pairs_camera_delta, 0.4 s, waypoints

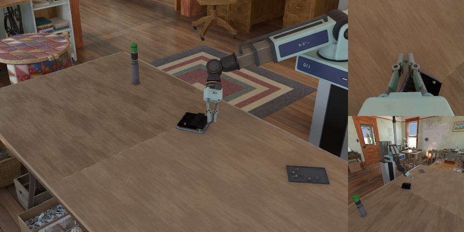R 162 13 1875, -7 97 -22, -98 -11 -18, 8. Base. Camera 1040, -1 -86 -50

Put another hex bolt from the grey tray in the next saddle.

position x=-87 y=-23 z=+61 rotation rx=-26.9 ry=+18.5 rz=+5.8 grip=-1 | base forward=+0 left=-1 turn_left=+0.0
